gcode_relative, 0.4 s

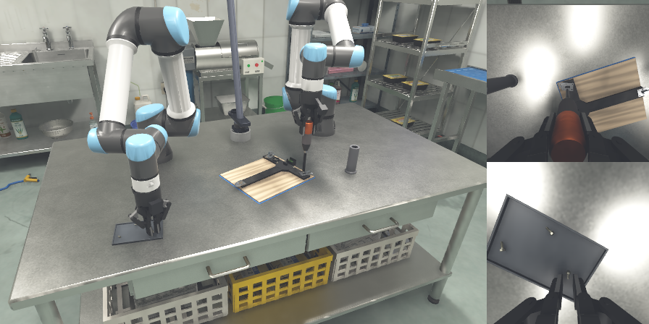R 585 -495 28, 0 0 -100, -33 94 0, 15. L 439 107 209, 1 0 -100, 0 -100 0, 35. Camera 1451 -522 700, -82 31 -48, 35 94 0

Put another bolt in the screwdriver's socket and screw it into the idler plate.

T1 G91 G1 X0.0 Y0.6 Z0.1 A0.0 B0.0 C0.0 S2.7
T2 G91 G1 X0.1 Y-0.1 Z-0.4 A0.0 B0.0 C0.0 S0.3
